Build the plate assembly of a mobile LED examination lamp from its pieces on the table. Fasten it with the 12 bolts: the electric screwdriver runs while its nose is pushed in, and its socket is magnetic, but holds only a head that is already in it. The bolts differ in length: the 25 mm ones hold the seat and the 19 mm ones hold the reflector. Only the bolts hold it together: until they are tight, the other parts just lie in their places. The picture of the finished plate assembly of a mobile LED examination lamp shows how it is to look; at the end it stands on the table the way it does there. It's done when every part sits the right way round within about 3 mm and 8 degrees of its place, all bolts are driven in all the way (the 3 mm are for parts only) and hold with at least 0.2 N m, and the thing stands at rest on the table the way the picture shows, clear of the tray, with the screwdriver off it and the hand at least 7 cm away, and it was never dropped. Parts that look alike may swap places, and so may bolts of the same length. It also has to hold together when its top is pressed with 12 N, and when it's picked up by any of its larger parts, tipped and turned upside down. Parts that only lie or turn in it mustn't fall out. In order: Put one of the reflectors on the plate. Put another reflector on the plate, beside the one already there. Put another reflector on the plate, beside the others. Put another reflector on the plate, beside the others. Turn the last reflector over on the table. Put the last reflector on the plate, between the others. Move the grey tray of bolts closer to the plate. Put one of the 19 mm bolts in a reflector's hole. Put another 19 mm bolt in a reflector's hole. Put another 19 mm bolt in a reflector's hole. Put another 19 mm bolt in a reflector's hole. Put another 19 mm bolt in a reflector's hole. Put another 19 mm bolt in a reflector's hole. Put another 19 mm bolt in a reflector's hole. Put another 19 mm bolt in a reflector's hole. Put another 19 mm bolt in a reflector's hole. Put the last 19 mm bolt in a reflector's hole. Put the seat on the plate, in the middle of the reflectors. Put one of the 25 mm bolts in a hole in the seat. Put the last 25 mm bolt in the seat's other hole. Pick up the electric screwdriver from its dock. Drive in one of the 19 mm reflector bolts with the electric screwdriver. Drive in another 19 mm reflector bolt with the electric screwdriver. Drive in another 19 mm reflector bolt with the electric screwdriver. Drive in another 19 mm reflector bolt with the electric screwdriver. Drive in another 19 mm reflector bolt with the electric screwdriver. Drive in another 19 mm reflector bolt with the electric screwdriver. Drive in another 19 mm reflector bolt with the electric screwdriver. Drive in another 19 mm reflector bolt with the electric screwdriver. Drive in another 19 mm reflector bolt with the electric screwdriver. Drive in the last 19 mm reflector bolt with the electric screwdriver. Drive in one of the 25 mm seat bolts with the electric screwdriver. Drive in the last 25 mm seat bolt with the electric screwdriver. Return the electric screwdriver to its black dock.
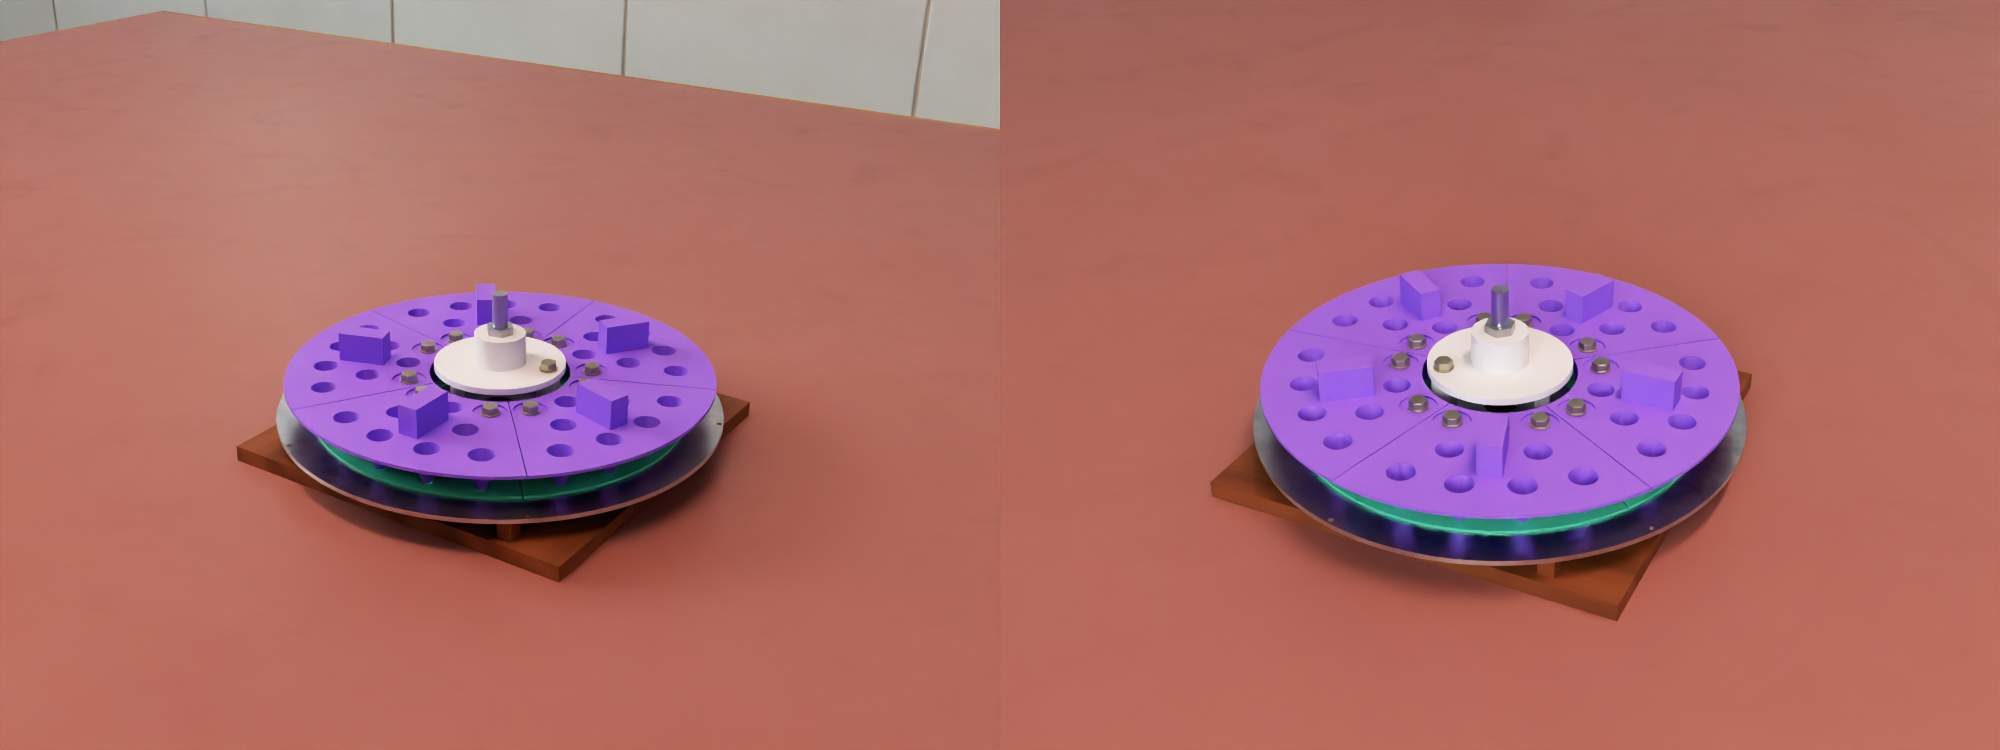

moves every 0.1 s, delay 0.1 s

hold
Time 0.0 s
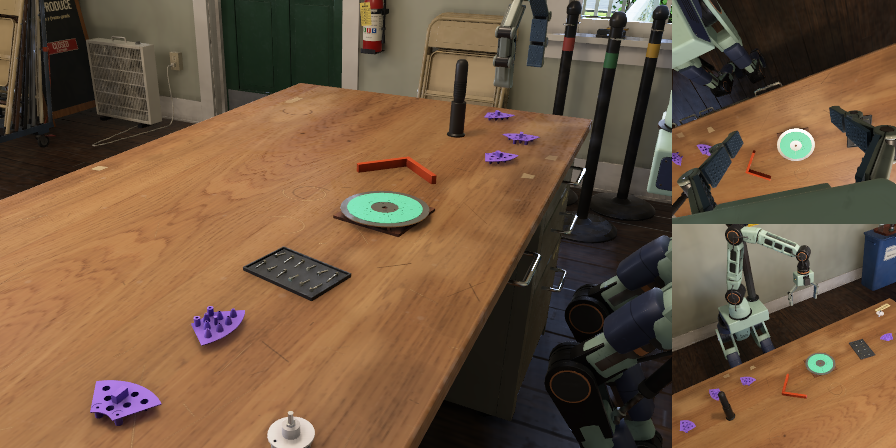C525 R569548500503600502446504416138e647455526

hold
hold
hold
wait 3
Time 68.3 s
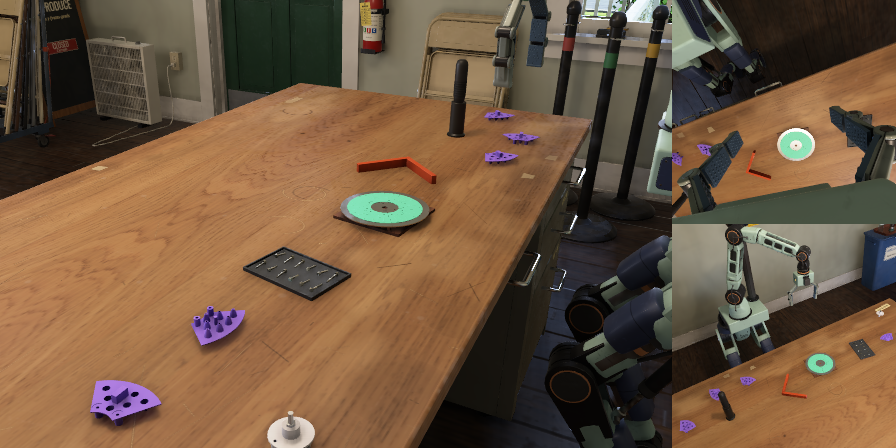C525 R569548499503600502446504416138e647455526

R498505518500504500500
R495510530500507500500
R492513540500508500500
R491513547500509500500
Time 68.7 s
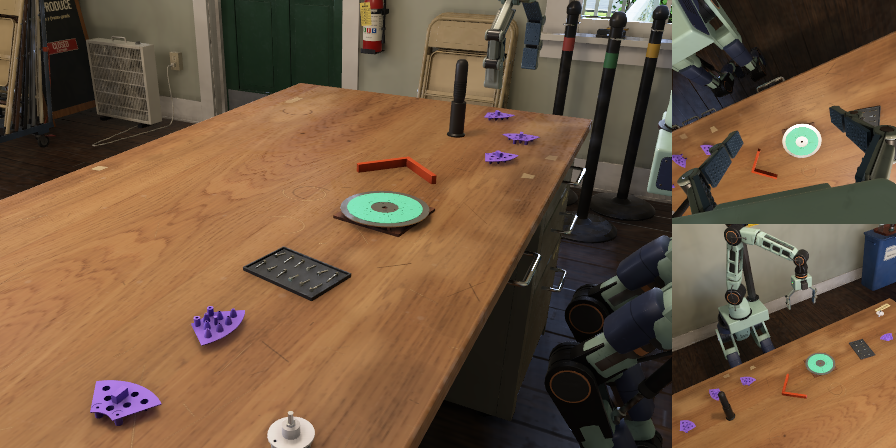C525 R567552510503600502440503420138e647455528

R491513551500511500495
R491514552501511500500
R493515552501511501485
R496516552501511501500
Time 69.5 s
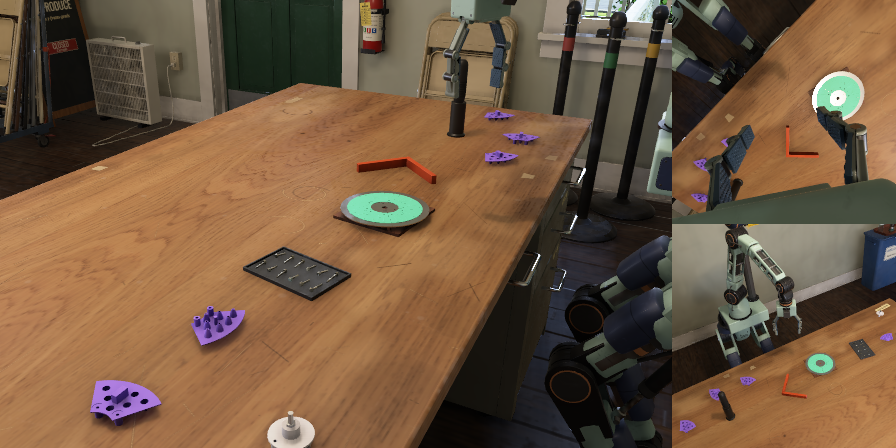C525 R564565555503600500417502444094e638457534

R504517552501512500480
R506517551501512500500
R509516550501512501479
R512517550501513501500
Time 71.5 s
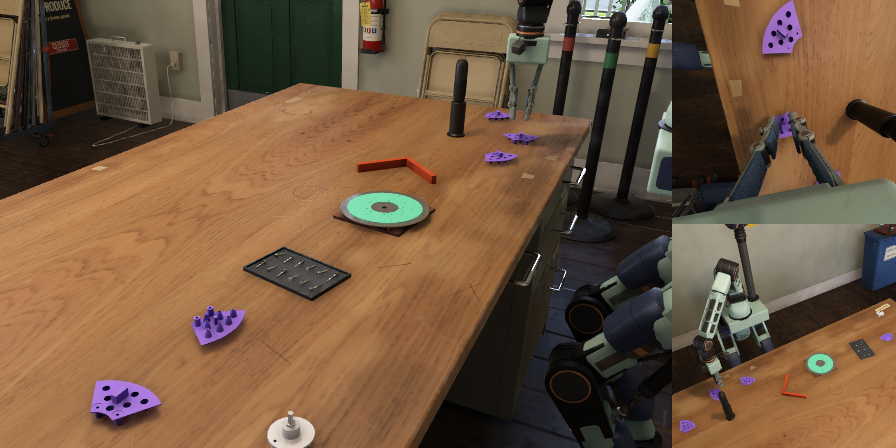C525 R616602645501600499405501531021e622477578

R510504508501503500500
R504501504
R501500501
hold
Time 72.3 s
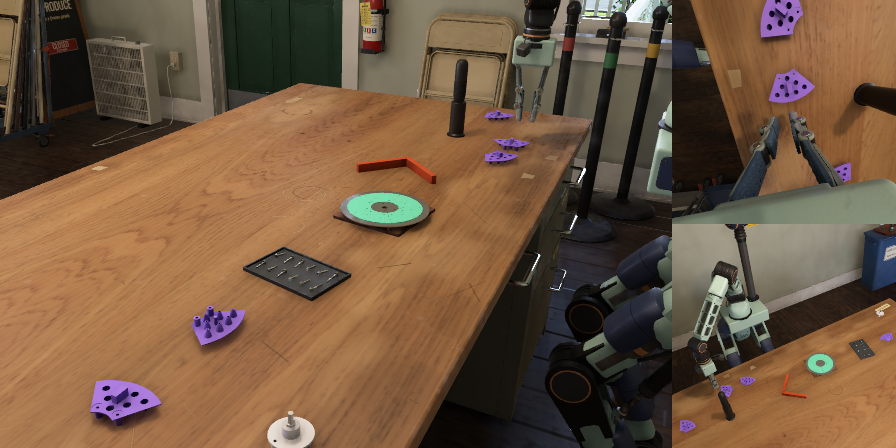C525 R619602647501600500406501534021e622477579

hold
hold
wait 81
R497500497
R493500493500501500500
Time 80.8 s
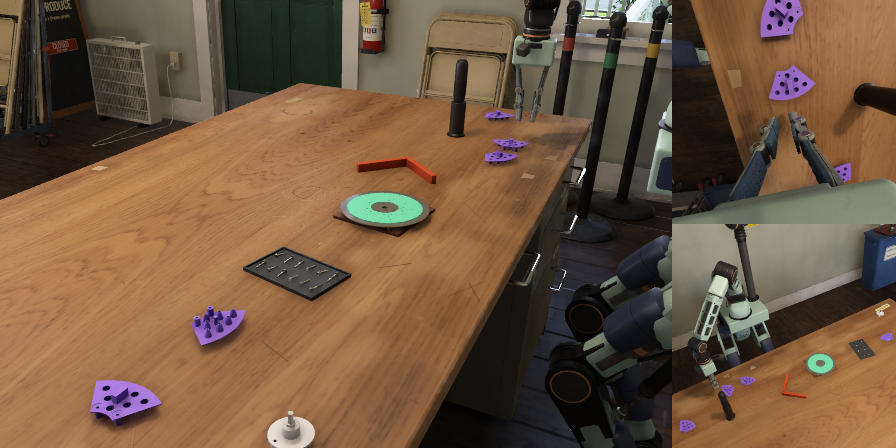C525 R618602647501600500406501534021e622477579

R489500489500502500500
R485500486500502500500
R483500484500502500500
R484500485
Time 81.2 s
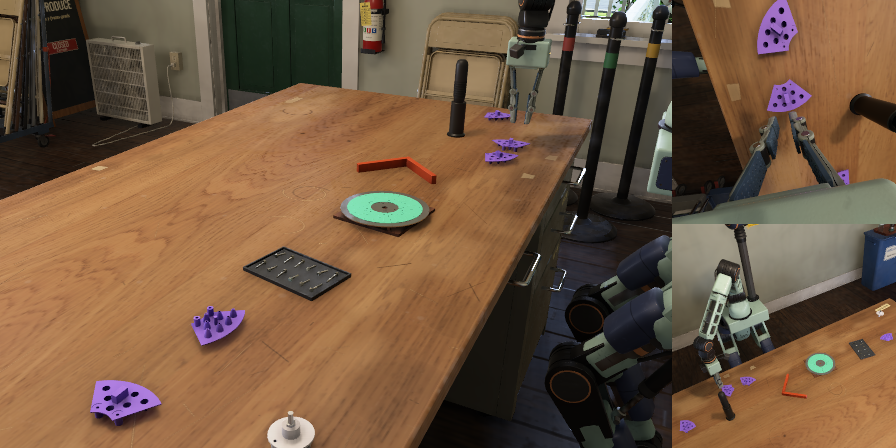C525 R612602641501600500407501536021e620476574

R488500489500501500500
R491500492499501500500
R495500495
hold
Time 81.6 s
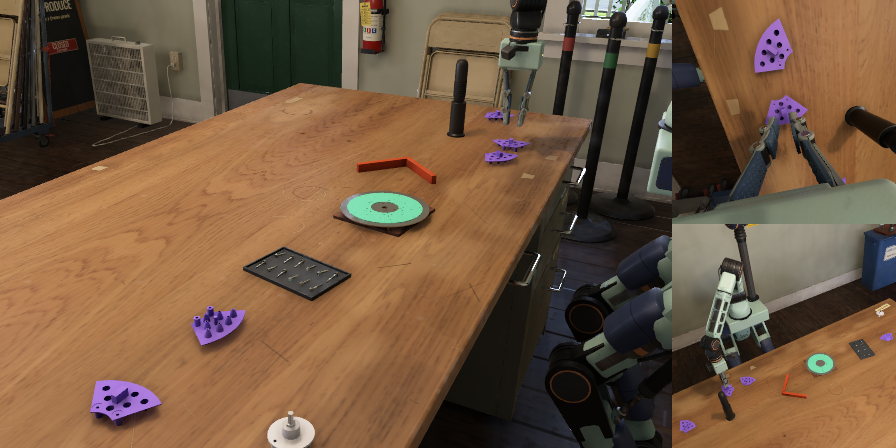C525 R608602637501600499407501537021e618475572

hold
hold
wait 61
R500502500
R500506500
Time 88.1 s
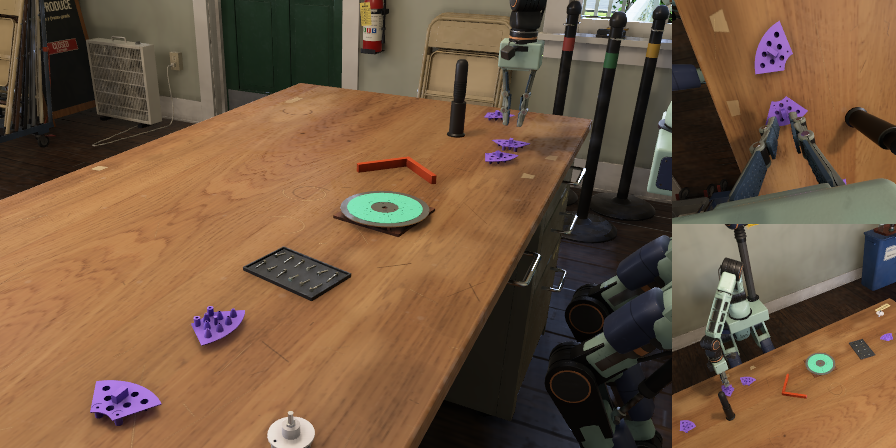C525 R608603637501600499407501537021e618476572

R500511501
R500513501501501501500
R500515501
R500516500500500500500
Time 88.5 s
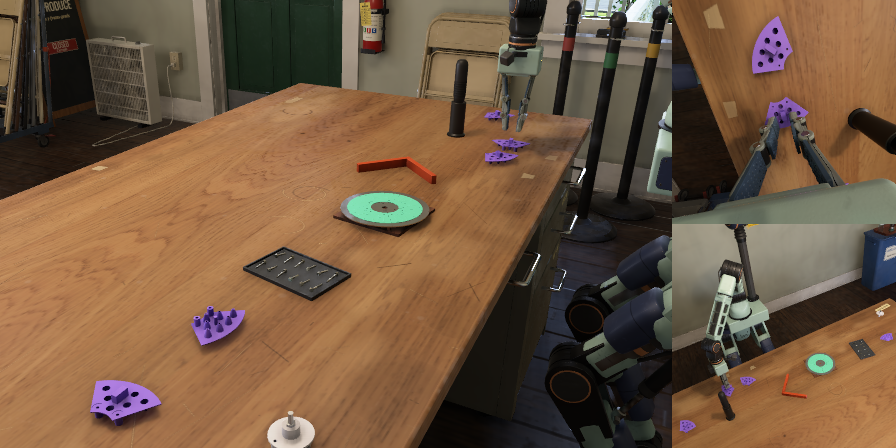C525 R608608638500600500408500538021e617478575

R500514500
R500510499
R500507499
R499505500
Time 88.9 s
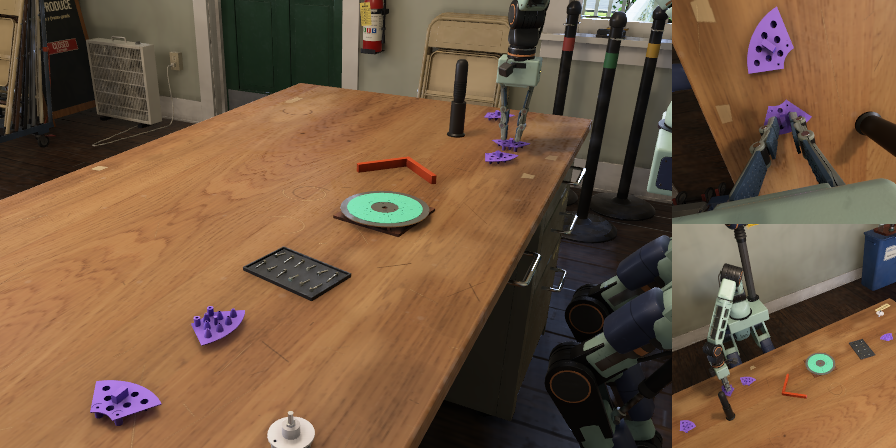C525 R608613637500600500408501538021e616480577

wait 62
R500500500500500500486
hold
hold
hold
hold
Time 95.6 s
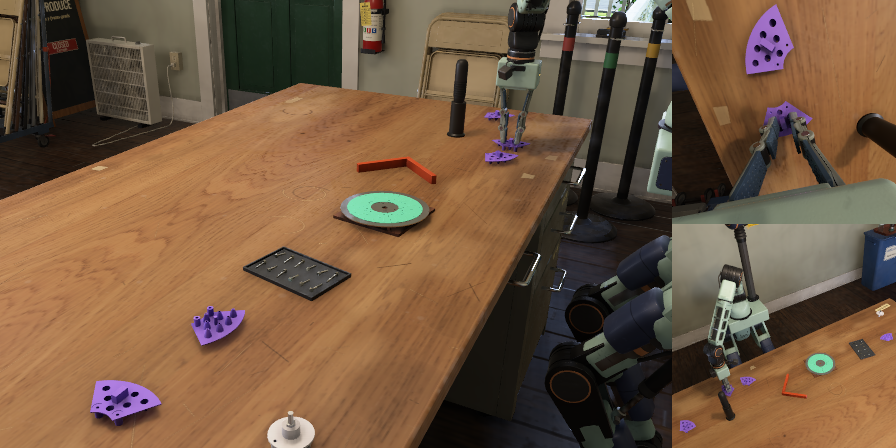C525 R608614637500600500408500538021e616481577

hold
hold
hold
hold
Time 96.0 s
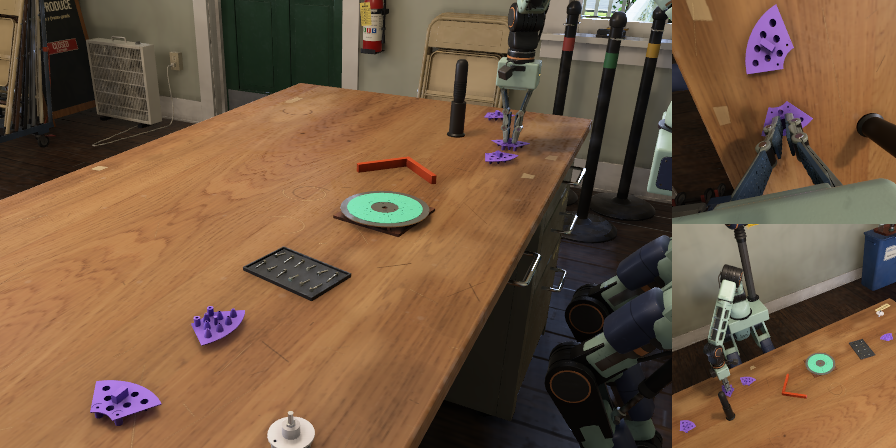C525 R608614637500600500408500538007e616481577

R501500500500500500497
hold
R500500500
hold
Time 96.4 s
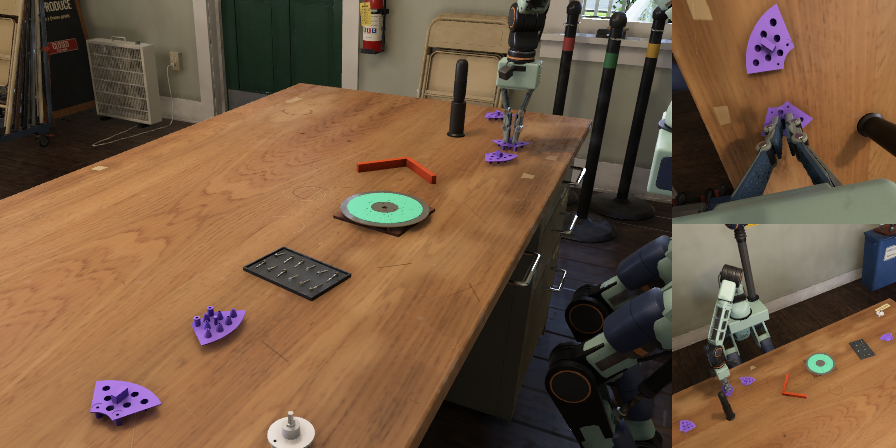C525 R608614637500600500408500538007e616481577

hold
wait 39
R500496500
R499492500
R498486498
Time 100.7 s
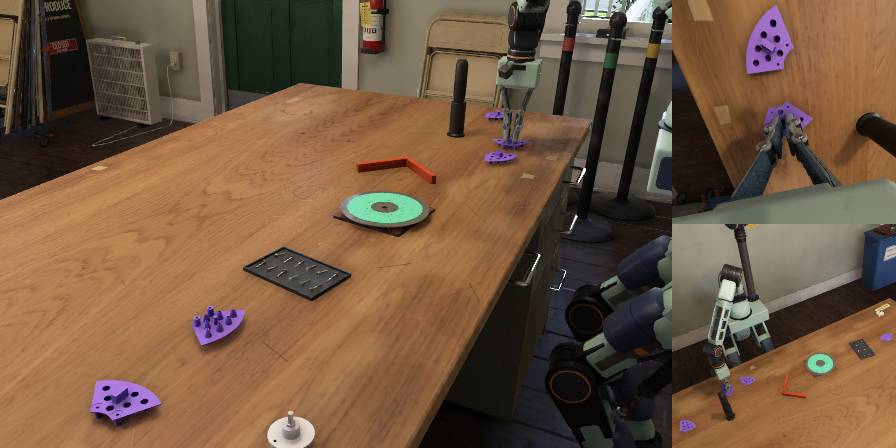C525 R608612637500600500408500538007e616480576

R495481495500499500500
R489478488500498500500
R482477481500498500500
R474478473500497500500
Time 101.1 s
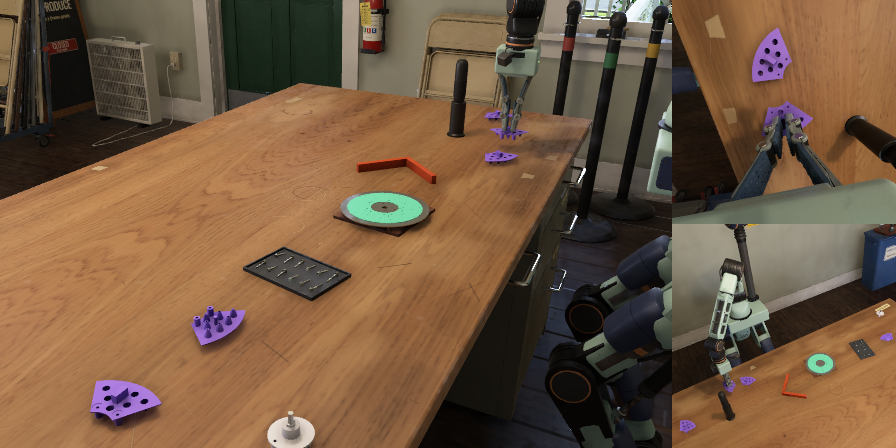C525 R602602631500600500407500536007e618474569

R468481466500496499500
R466483463500495499500
R465484462499495500500
R465486463499495500500e498495473
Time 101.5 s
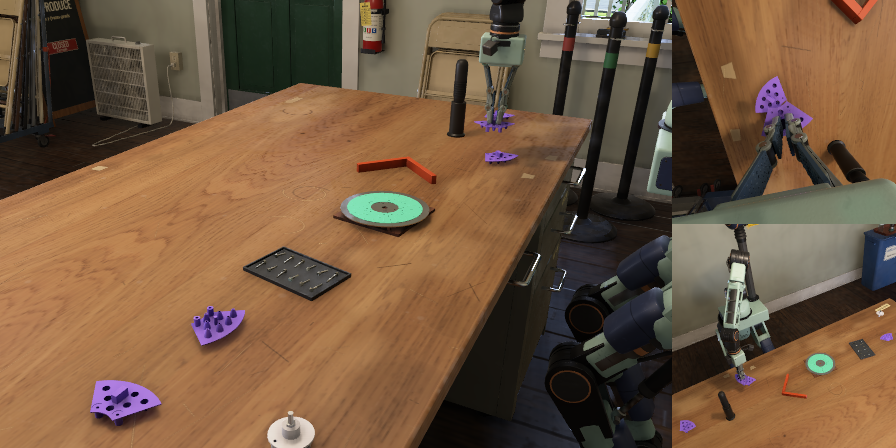C525 R589595617500600500404500530007e618469556

R464489463499495500500
R463493463500495500500
R464496463500495500500
R464498462499495500500
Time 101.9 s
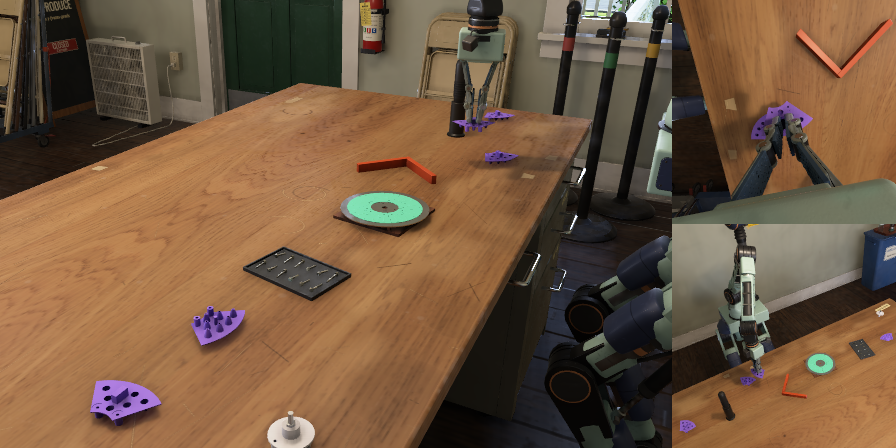C525 R573591601501600501403501522007e616469545

R463499462499494500500
R462499463499494500500
R461499464500495500500
R461502463500495501500
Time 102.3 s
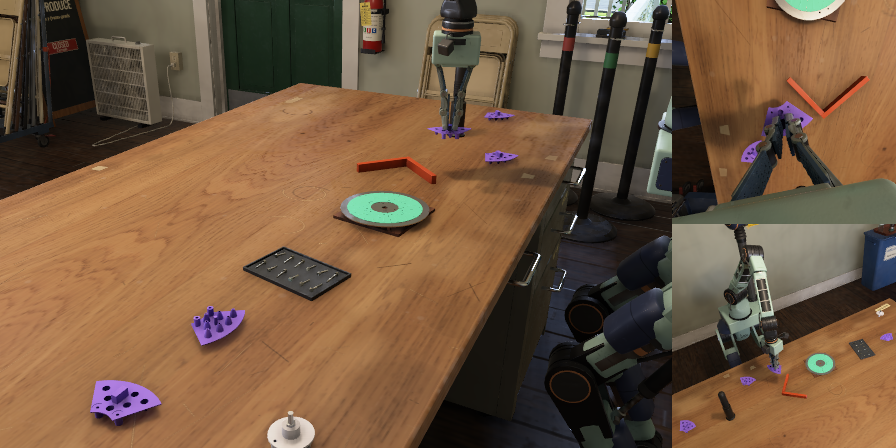C525 R556591585501600500401501514007e611471538

R462504462499495501500
R463507462499495500500
R465509463500495500500
R465512463500495501500
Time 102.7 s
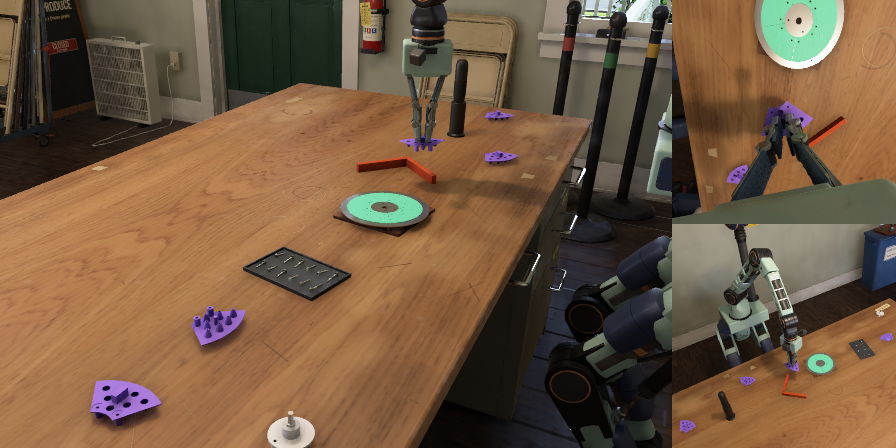C525 R538594566502600500400502505007e604477532

R465514464500495501500
R467517466500495501500e480522485
R470519468499496501500
R478517476499497501500
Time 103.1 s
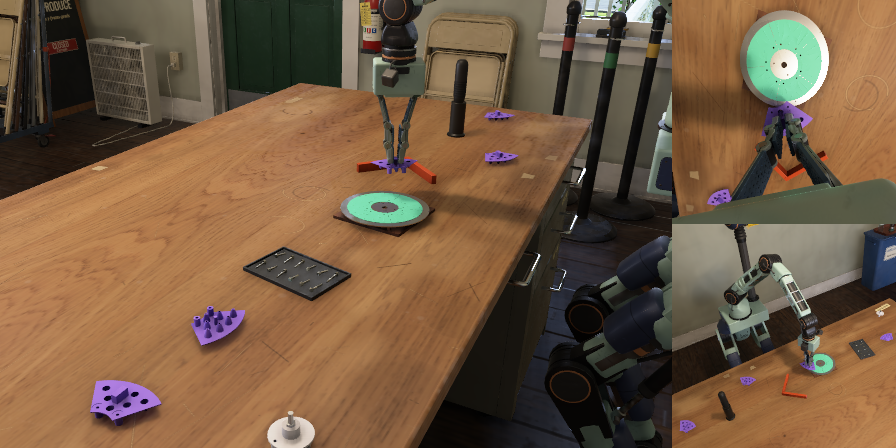C525 R525601553501600500400501499007e595487526

R486515485500498501500
R492512493
R497508497
R500504500
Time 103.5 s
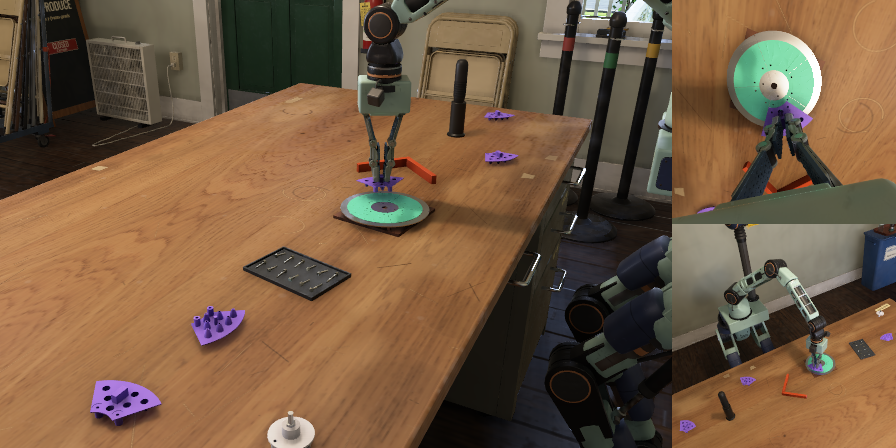C525 R521606549501600500400501498007e592491524

hold
hold
hold
hold
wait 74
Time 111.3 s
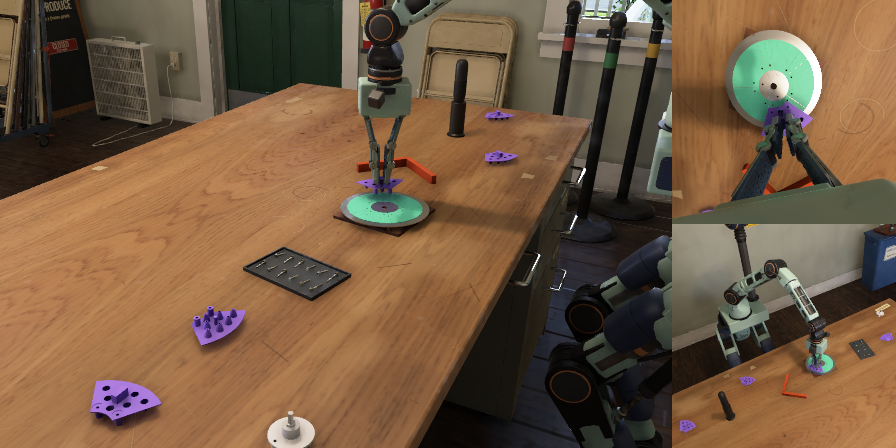C525 R521606549501600500400501498007e592491524

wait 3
R499501500500499500500
R499503500500499501500
R500506500
R500507499501500501500
R499506498
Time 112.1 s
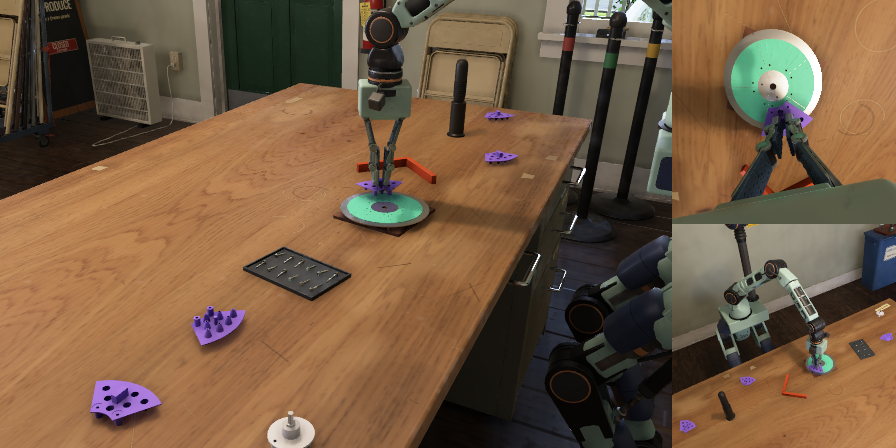C525 R521608549500600500400500497007e592492524

R499505497
R500503498
R500502498
hold
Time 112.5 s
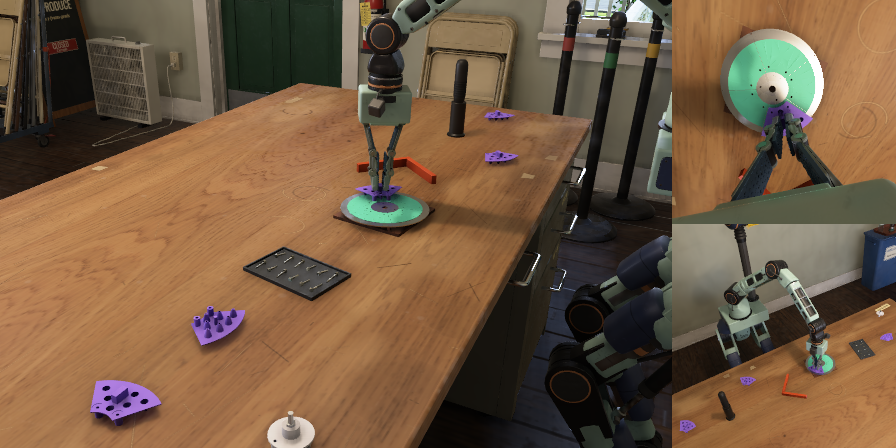C525 R521610548499600501400499497007e592492523

hold
hold
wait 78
R501500500
hold
